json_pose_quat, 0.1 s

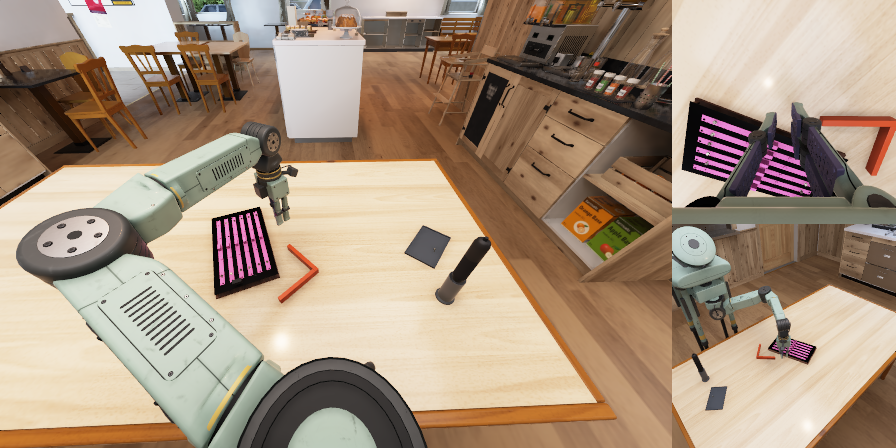R 756 154 81, 1 0 -100, -72 -69 -1, 18. Base. Head -2 45. Camera 237 -3 558, 71 -2 -71, -4 -100 0
{"arm": {"position": [0.756, 0.154, 0.081], "rotation": [0.003, -0.920, 0.393, -0.004], "gripper": 0.018}, "base": [0.000, 0.000, 0.000], "head": [-0.035, 0.787]}

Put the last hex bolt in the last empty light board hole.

{"arm": {"position": [0.749, 0.107, 0.086], "rotation": [0.001, -0.857, 0.515, 0.000]}}
